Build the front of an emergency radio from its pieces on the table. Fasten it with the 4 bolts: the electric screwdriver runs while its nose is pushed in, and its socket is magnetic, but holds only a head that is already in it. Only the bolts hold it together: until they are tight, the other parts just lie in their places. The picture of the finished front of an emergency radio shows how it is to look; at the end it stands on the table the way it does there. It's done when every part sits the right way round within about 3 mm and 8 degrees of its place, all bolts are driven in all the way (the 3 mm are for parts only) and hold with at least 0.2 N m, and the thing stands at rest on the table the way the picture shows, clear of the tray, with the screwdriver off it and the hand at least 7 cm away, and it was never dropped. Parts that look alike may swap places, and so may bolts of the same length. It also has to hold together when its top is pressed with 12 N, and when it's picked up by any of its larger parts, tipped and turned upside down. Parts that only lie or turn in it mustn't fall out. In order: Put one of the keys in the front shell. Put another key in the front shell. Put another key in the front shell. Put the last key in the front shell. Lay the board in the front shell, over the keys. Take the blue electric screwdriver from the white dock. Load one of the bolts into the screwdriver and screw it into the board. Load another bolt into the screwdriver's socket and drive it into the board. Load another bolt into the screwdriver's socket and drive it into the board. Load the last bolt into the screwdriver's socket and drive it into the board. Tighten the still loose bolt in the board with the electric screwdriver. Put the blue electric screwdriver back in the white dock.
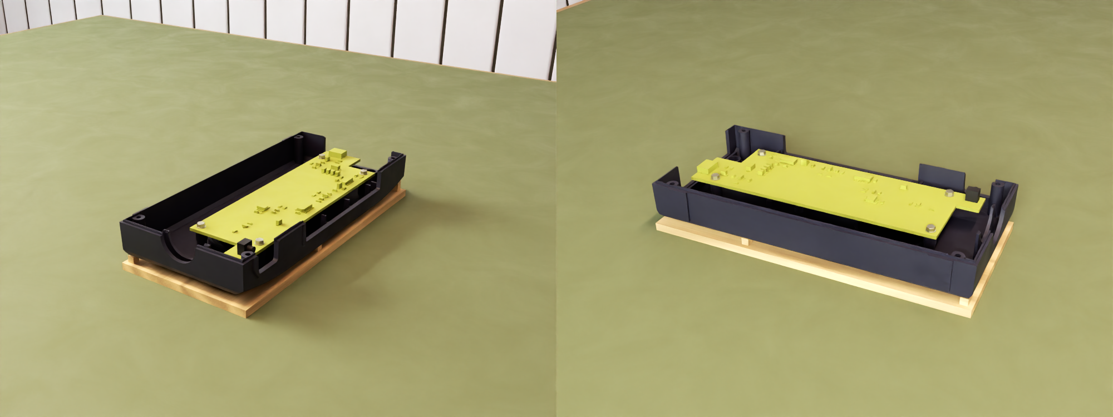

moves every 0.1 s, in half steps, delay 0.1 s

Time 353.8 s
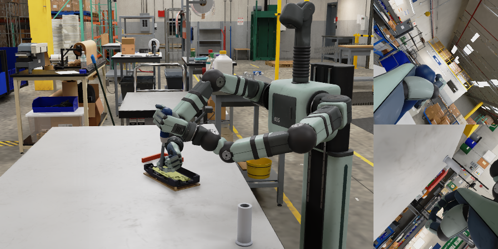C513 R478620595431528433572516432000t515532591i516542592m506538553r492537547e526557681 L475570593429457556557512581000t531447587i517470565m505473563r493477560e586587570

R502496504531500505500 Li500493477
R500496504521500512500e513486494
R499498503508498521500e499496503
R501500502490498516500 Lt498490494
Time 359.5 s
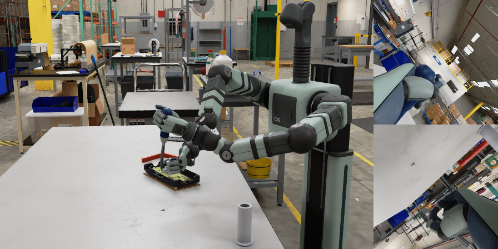C513 R478620596404516479525525406000t515534590i516541591m506538553r492537547e532552677 L475570593429457556557511581000t531447587i516470565m505473563r493477560e586587570

Lt498490494
hold
hold
Li500493477
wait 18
Lr500487480
hold
hold
hold
hold
Lr499487480
hold
hold
hold
hold
hold
Lr498487480
hold
Li501493477
hold
hold
hold
hold
hold
hold
hold
Lr499487480
Li500493477
hold
hold
hold
hold
hold
hold
hold
hold
hold
hold
hold
hold
hold
hold
hold
Lr500487480
hold
hold
hold
hold
Lr499487480
hold
Lt499490493
hold
hold
Lr498487480
Li501493477
Lt498490494
hold
hold
hold
hold
Lt497490494
L502496504i500493477
R502500504 L502490504
R500502504 L500480504r499487480
R503506505 L500466504
R505508506 L502454504
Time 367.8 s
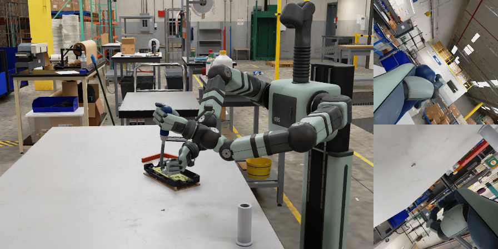C513 R477620596404516479525525406000t515534590i516541591m506538553r492537547e532552677 L475567593429457556557511581000t530447587i516470565m505473563r493477560e586586570

R510510511 L503440501
R515508517 L502434499
R519504531t501508495i501495495m500500501r500499501e491494513 L502434499
R524500540t501501498i500502499m500500503r500498504 L504442503
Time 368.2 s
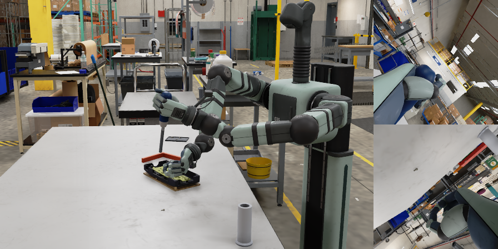C513 R480623598404516479525525407000t515534590i516541591m506538553r492536547e532552677 L475555592429457556557511581000t530447587i516470565m505473563r493477560e587580569

R520488541t500495500i499509500m500499509r500499506 L503454505
R517472539t499493501i498510501r500500506 L501468506
R511450528r500499505 L502484504
R508432516 L502492504
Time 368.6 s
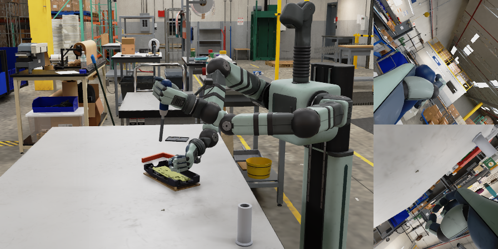C513 R484619606404516479525525407001t515530590i516549591m506537561r492535553e531546682 L475547593429457556557511581000t530447587i516470565m505473563r493477560e588575568

R503426510t500499500e510454531
R501430506
R502444504
R502464504
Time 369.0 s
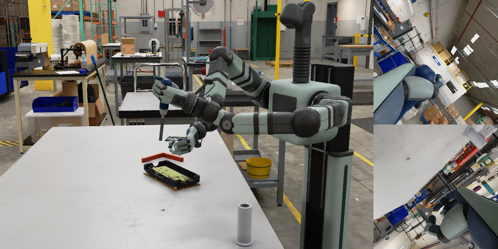C513 R484604608404516479525525406004t514528590i515552591m506537562r492534555e534536688 L475547593429457556557511581000t530447587i516470565m505473563r493477560e588575568

R501480502
hold
hold
hold
hold
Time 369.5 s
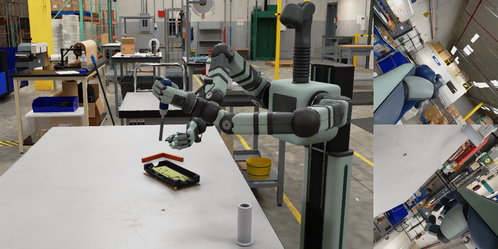C513 R484601607404516479525525406004t514528590i515552591m506537562r492534555e536533689 L475547593429457556557511581000t530447587i516470565m505473563r493477560e588575568

hold
B502504501
Lr500487480 B506511504
B511521508
B515530512
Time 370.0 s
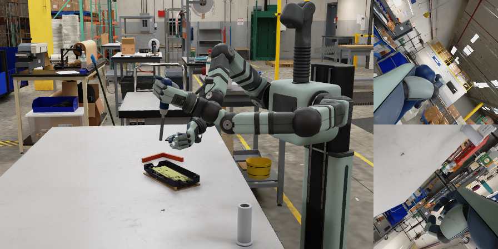C513 R484601604404516478526525407004t514528590i515552591m506537562r492534555e535533687 L475546590429457555556512582000t530447587i516470565m505473563r493477560e588575566

B519538515
B523546518
Lr499487480 B526552520
R504498500 B528556522
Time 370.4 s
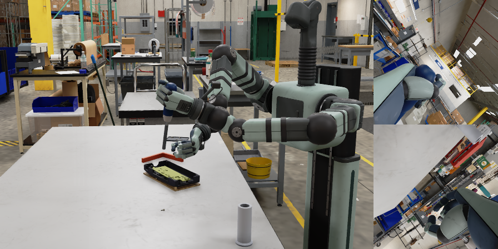C513 R489601577405516473530525408004t514528590i515552591m506537562r492534555e535533665 L480547562426457552552511584000t530447587i516470565m505473563r493477560e594575547

B530559523
B531561523
B530561523
Lr498487480 B529559523
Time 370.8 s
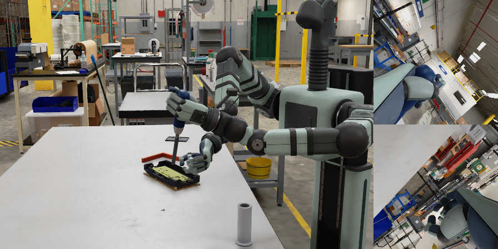C513 R497601539407516467536525410004t514528590i515552591m506537562r492534555e537533631 L489547523423457546547511588000t530447587i516470565m505473563r493477560e603575517

B528556522
B526551520
B522545517
B519537514
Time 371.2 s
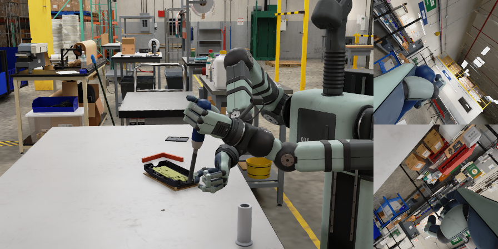C513 R507601505409516461542525413004t514528590i515552591m506537562r492534555e541533599 L500547488420457541541511591000t530447587i516470565m505473563r493477560e615575489

B515529511
B511520508
B505511504
hold
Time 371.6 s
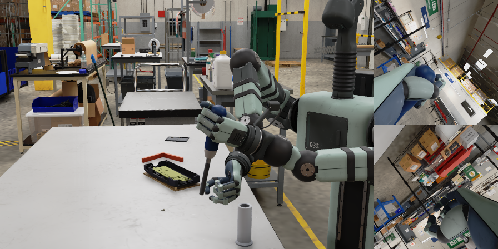C513 R512601489410516459544525414004t514528590i515552591m506537562r492534555e544532581 L506547472419457539538511592000t530447587i516470565m505473563r493477560e621574474

Lr499487480
hold
hold
hold
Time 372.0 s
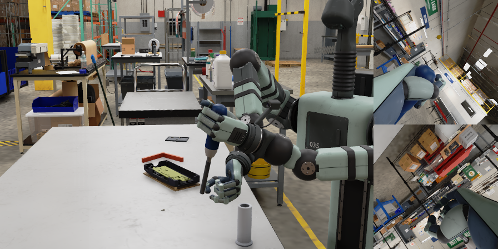C513 R512601490410516458544525414004t514528590i515552591m506537562r492534555e545533580 L506547473419457539538512592000t530447587i516470565m505473563r493477560e622574473

hold
hold
hold
hold
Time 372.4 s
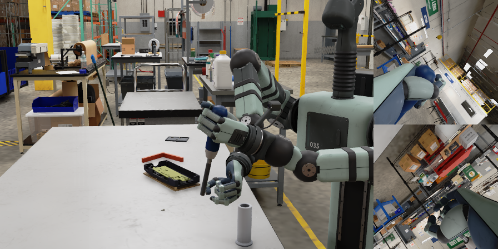C513 R512601489411516458545525414004t514528590i515552591m506537562r492534555e545533580 L506547472419457539538511592000t530447587i516470565m505473563r493477560e622575473

hold
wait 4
R500498504499502498500t500498500i499501500
R501498506500504496500
R500498509500510491500
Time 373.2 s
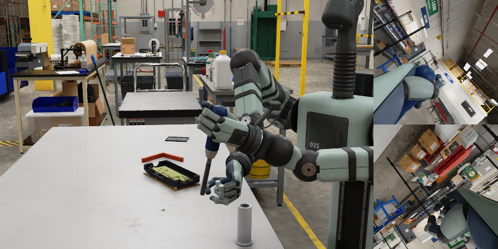C513 R512601489410517459544525414004t514528590i515552591m506537562r492534555e545533580 L506547473419457539538511592000t530447587i516470565m505473563r493477560e622575473

R497498512500516487500
R497500517500522482500
R496500520500526478500
R494498521501528475500
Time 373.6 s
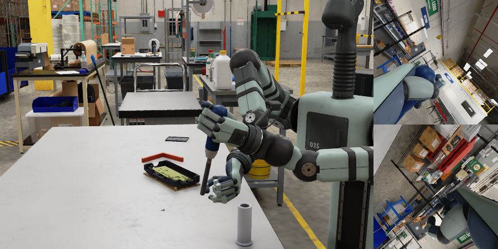C513 R511602492408525469537521409006t514526590i515553592m506537562r492534555e544533580 L506547473419457539538511592000t530447587i516470565m505473563r493477560e622575473

R494498519501530475500
R494498519502530477500 Lr500487480
R494500521501528475500
R493500521498528474500
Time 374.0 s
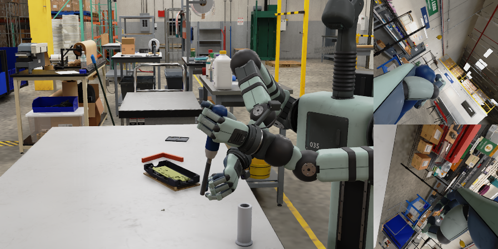C513 R510602496410542489520517403006t514526590i515553592m506537562r492534555e545533580 L506547473419457539538511592000t530447587i516470565m505473563r493477560e622575473

R491502522497528475500
R491502522495528476500 Lr499487480
R493502521493528477500 Li501493477
R494502523492528475500
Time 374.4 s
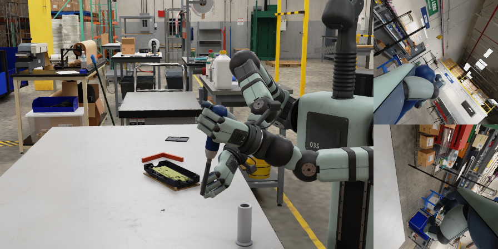C513 R508603501419559506502513401006t514526590i515553592m506537562r492534555e544533580 L506547473419457539538511592000t530447587i516470565m505473563r493477560e622575473

R493502526492528475500e481512507
R492502524490528476500
R491502522490526476500
R492502524489526477500 Lr498487480
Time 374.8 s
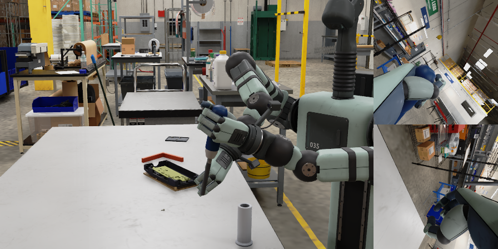C513 R507605505434573517483508402006t514526590i515553592m506537562r492534555e541535581 L506547473419457539538511592000t530447587i517470565m505473563r493477560e622575473

R492504524487526478500
R490504525485526478500
R491504527485526478500 Li500493477
R491504527483526479500
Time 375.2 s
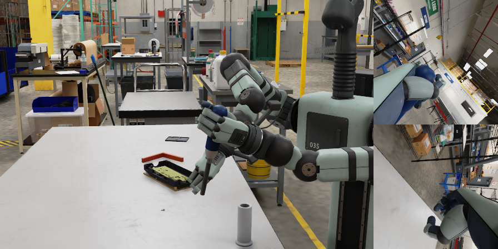C513 R505606510451585521465503406006t514526590i515553592m506537562r492534555e537536585 L506547473419457539538511592000t530447587i517470565m505473563r493477560e622575473

R491506527483526479500
R491506527483526479500
R489506528482526482500
R490506529480528483500 Lr499487480
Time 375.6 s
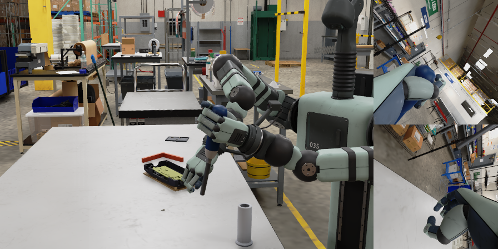C513 R504608515469594517448499415006t514526590i515553592m506537562r492534555e532537590 L506547473419457539538511592000t530447587i516470565m505473563r493477560e622575473

R491508531481528485500
R489508532480528487500
R492508533479530488500e474518528
R492510533480530490500
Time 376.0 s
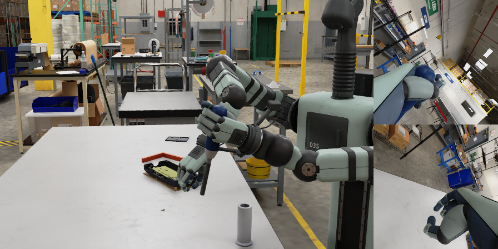C513 R502610521483598509431494428006t514526590i515553592m506537562r492534555e527539597 L506547473419457539538511592000t530447587i516470565m505473563r493477560e622575473

R489512532482530491500
R489512532485532492500
R492512533490534494500
R492512533495536498500
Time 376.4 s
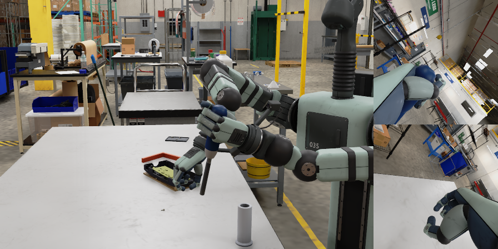C513 R500613527491600498415491447006t514526590i515553592m506537562r492534555e523541603 L506547473419457539538511592000t530447587i516470565m505473563r493477560e622575473

R493512532497536499500e517486476
R493512532500538500500e529474468
R492512533500538500500e532476465
R491512536500538500500e532480465
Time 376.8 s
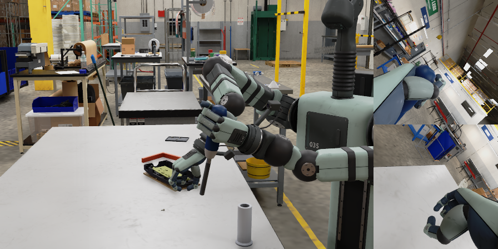C513 R498616534492600497404491472006t514526590i515553592m506537562r492534555e526539599 L506547473419457539538511592000t530447587i516470565m505473563r493477560e622575473

R491512536500538500500e532484465
R491512536501538502500e532488465
R490512534501538502500e524496466
R493514535500538500500e522500467
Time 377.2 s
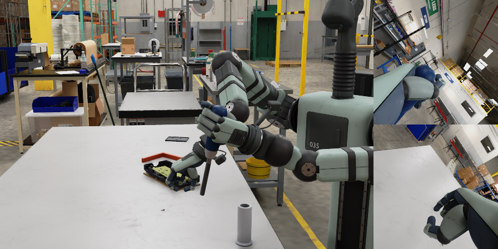C513 R495619542491600500401491504006t514526590i515553592m506537562r492534555e534534591 L506547473419457539538511592000t530447587i516470565m505473563r493477560e622575473

R493514535500536500500e524500468
R491512536500536500500e521504470
R489512537500538500500e515508472
R491516536500538500500
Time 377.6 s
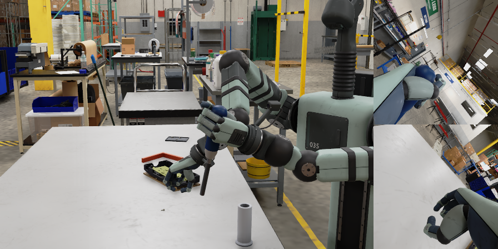C513 R493622548491600502404491528006t514526590i515553592m506537562r492534555e537534587 L506547473419457539538511592000t530447587i516470565m505473563r493477560e622575473

R491516536500538500500e504518476
R491516536500538500500e509518473
R491516536500536500500
R490516534500536500500e498524479 Lr500487480
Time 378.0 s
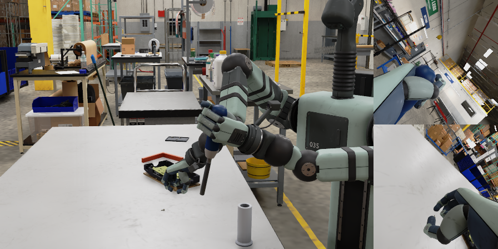C513 R491626556492600505416491554006t514526590i515553592m506537562r492534555e539536582 L506547473419457539538511592000t530447587i516470565m505473563r493477560e622575473

R488516535500538500500e501524475
R490518534500538500500
R491516536500538500500e494528483 Lr499487480
R489516537500538500500
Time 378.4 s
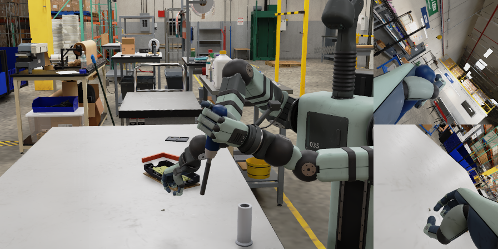C513 R489630563494600506434491575006t514526590i515553592m506537562r492534555e538541579 L506547473419457539538511592000t530447587i516470565m505473563r493477560e622575473

R488518535500536500500
R489520537500536500500e489536487
R491520536500538500500
R493518535500538500500e488538488
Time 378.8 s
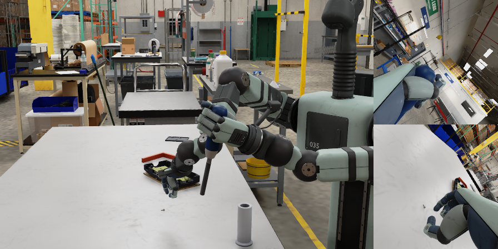C513 R486634570496600508458491590006t514526590i515553592m506537562r492534555e536546577 L506547473419457539538511592000t530447587i516470565m505473563r493477560e622575473

R491520536500538500500
R491522536500536500500
R492524537500536500500e486542494
R493522535500536500500
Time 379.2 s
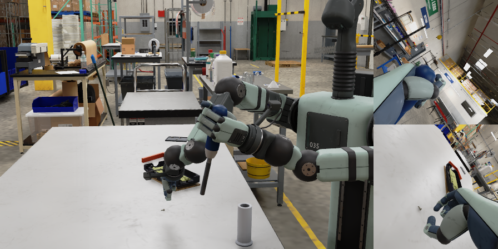C513 R484638577498600509485491598006t514526590i515553592m506537562r492534555e532554576 L506547473419457539538511592000t530447587i516470565m505473563r493477560e622575473

R494518529500532500500 Lr498487480
R496514524500524500500
R498508519500516500500
R499504512500510500500
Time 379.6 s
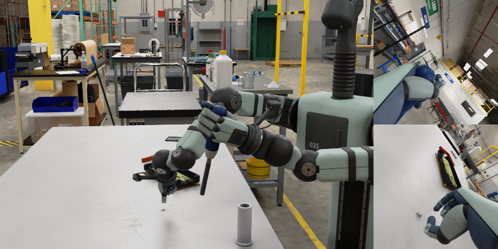C513 R482643583501600509508491599006t514526590i515553592m506537562r492534555e530561576 L506547473419457539538511592000t530447587i516470565m505473563r493477560e622575473

R501500506
hold
Li501493477r499487480
hold
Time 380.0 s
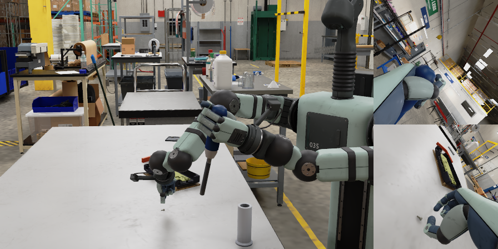C513 R482643584501600509512491599006t514526590i515553592m506537562r492534555e529562577 L506547473419457539538511592000t530447587i517470565m505473563r493477560e622575473

hold
hold
hold
hold
hold
hold
Li500493477
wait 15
Lr500487480
hold
hold
Lr499487480
hold
hold
hold
hold
hold
Lm500491479
Lt498490493
hold
hold
Lr498487480
hold
hold
hold
hold
Li501493477
Lr499487480
hold
hold
hold
hold
hold
hold
R502500504
R499504503 Li500493477
R495510503
R488516503498498501500
R484522503498496501500
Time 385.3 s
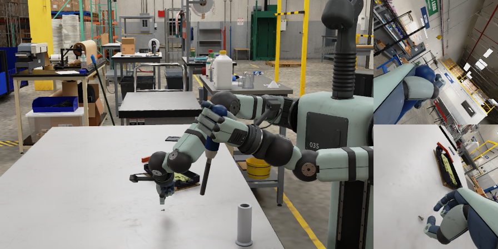C513 R481644584501600509512491599006t514526590i515553592m506537562r492534555e529564576 L506547473419457539538511592000t531447586i516470565m504473563r493477560e622575473

R481524503500496500500
R485522501501496502500
R492514502 Lm501492479
R495508503
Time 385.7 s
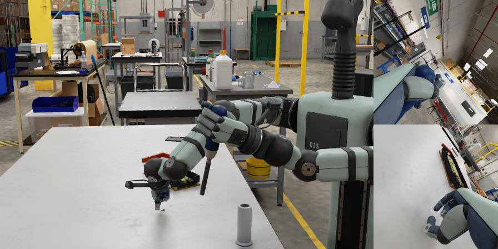C513 R477650584501600509509491599006t514526590i515553592m506537562r492534555e528571575 L506547473419457539538511592000t530447586i516470565m504473563r493477560e622575473

hold
hold
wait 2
Lr500487480
hold
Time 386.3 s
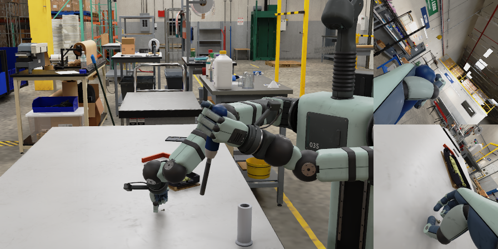C513 R476651584500600509509491599006t514526590i515553592m506537562r492534555e528573575 L506547473419457539538511592000t531447586i516470565m505473563r493477560e622575473

R502500504
R502502504 Lr499487480
R504506505
R506506504
R504506505 Lm500492478
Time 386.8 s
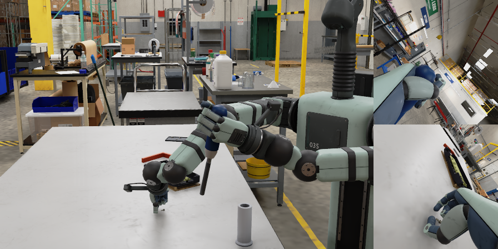C513 R476652584500600509509491599006t514526590i515553592m506537562r492534555e528573575 L506547473419457539538511592000t531447586i516470565m505473563r493477560e622575473

R503506505
hold
R504504505
Rt501500501
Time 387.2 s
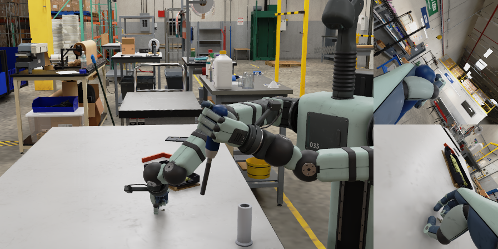C513 R476652584500600509509491599006t514526590i515553592m506537562r492534555e528574575 L506547473419457539538511592000t531447586i516470565m505473563r493477560e622575473

hold
Lr498487480
Lt497490494
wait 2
Rt501499502
Li501493477
R502500504 Lr499487480
R503496505
R506492504
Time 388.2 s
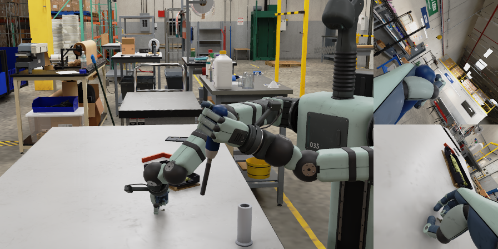C513 R476652584500600509509491599006t515526591i515553592m506537562r492534555e528574575 L506547473419457539538511592000t530447587i517470565m505473563r493477559e622575473

R510488502
R516488501t499500499 Lt498490494
R519492502t499501499
R517502503
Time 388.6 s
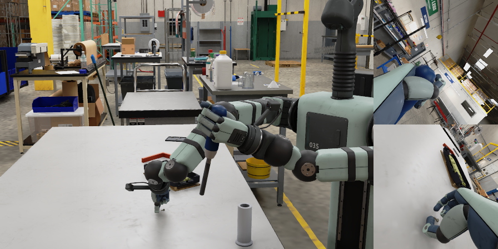C513 R477651584500600509509491599007t515525592i515553592m506537562r492534555e528571576 L506547473419457539538511592000t530447587i517470565m505473563r493477560e622575473

R512508503
R508510503
R504510505499500498500
R502506504 Li500493477
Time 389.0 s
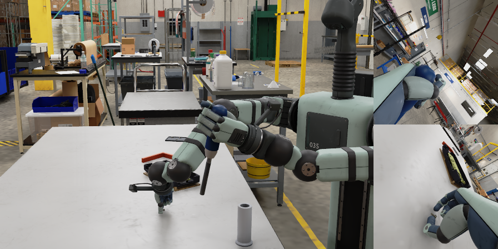C513 R480652584500600509509491599006t514526591i515553592m506537562r492534555e528570576 L506547473419457539538511592000t530447587i517470565m505473563r493477560e622575473

R502506504
hold
Rt501499501
Ri500499500
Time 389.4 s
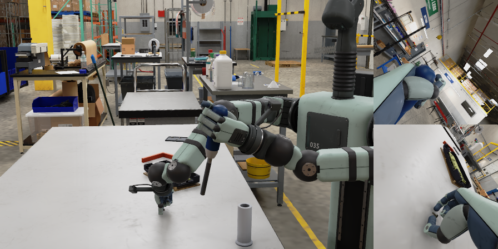C513 R479653583500600509509491599005t514527590i515553592m506537562r492534555e528570576 L506547473419457539538511592000t530447587i516470565m505473563r493477559e622575473

Rt501502501i501496500
Rt501503501i501495500
Ri501495500
Rt500503501i500495500
Ri500495500
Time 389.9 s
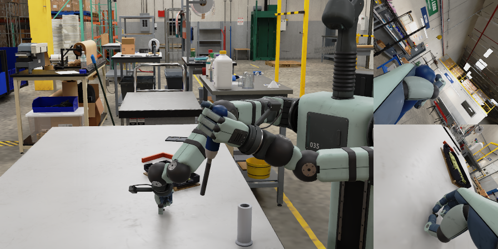C513 R479653583500600509509491599000t514529590i516548592m506537562r492534555e528570576 L506547472419457539538511592000t530447587i516470565m505473563r493477559e622575473

Rt500502501i500495500
R504504503t500503501
Rt500503500 Lr500487480
R504502503t500504500i500500501
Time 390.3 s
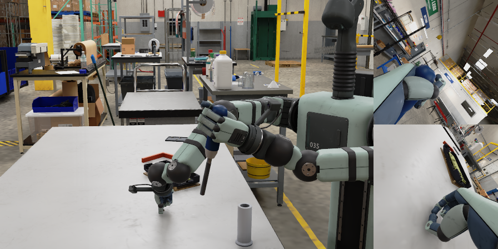C513 R479652583500600509509491599000t514532590i516543592m506537562r492534555e528570576 L506547473419457539538511592000t530447587i516470565m505473563r493477560e622575473

Rt500500499i500498499
R504498505t501502498i501496497m500500498r500500498 Lr499487480
R504492505m500500497
R502486504t501503499i501496498r500500497 Lm500491479
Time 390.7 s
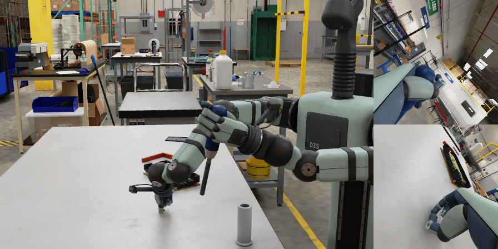C513 R480652583501600509509491599000t515532590i516543591m506537561r492534554e528570576 L506547473419457539538511592000t530447587i516470565m505473563r493477560e622575473

R504484503m500500497
R504488503m500500497r500500498
R502490504r500500498 Lt498490493
Rt500504498m500500497r500500498
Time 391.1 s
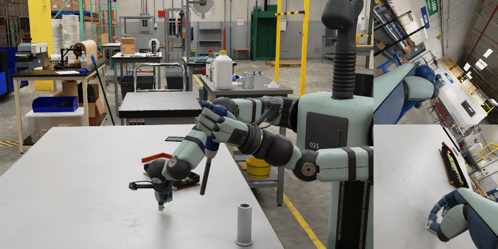C513 R480650584501600509509491599000t515532590i517542592m506537557r492534552e528568576 L506547473419457539538511592000t530447587i516470565m504473563r493477560e622575473

Rr500500498
Rr500501498 Li501493477
hold
hold
Rm500501499r500501499 Lr498487480
